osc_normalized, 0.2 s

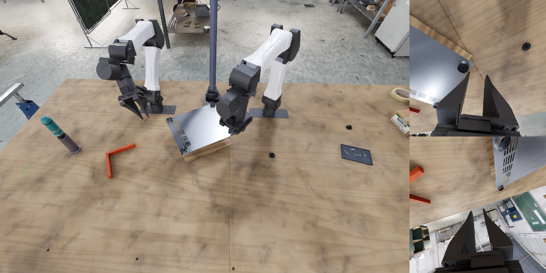R 286 -259 180, 60 40 -69, -33 91 24, 22. L 284 130 132, 6 -5 -100, 60 80 0, 34. Camera 806 51 719, -62 -8 -78, -8 100 -4

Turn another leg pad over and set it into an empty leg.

[0.016, 0.100, 0.004, 0.198, -0.016, -0.045, 0.40, 0.068, 0.193, -0.067, 0.015, 0.020, 0.192, 0.37]
